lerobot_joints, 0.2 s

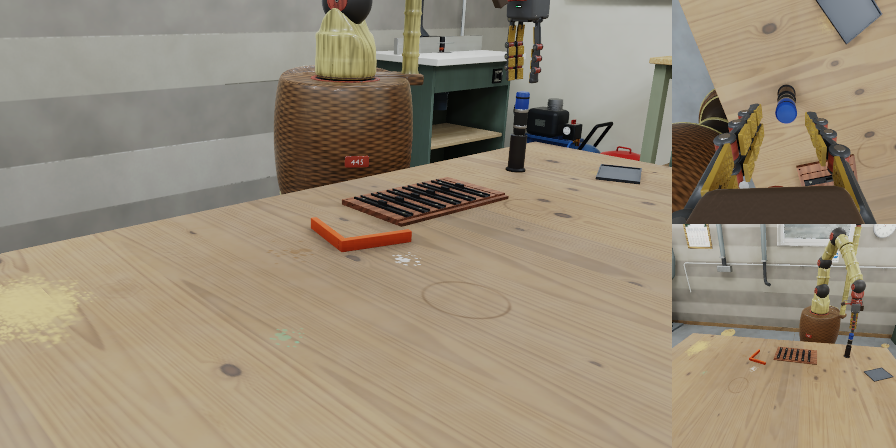R joints -55 -3 31 109 5 41 -56, 277 382 235, -3 7 -100, 96 29 -1, 52. Torso joints 217. Base. Camera 1772 -334 389, -93 17 -32, 17 98 2
{"j1.pos": -54.9, "j2.pos": -2.8, "j3.pos": 30.8, "j4.pos": 109.2, "j5.pos": 5.3, "j6.pos": 41.0, "j7.pos": -56.4, "grip.pos": 40, "t1.pos": 216.8, "forward.pos": 0.0, "left.pos": 0.0, "turn_left.pos": 0.0}

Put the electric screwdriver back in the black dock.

{"j1.pos": -55.0, "j2.pos": -4.3, "j3.pos": 28.6, "j4.pos": 108.6, "j5.pos": 4.7, "j6.pos": 45.6, "j7.pos": -55.5, "grip.pos": 40, "t1.pos": 216.8, "forward.pos": 0.0, "left.pos": 0.0, "turn_left.pos": 0.0}
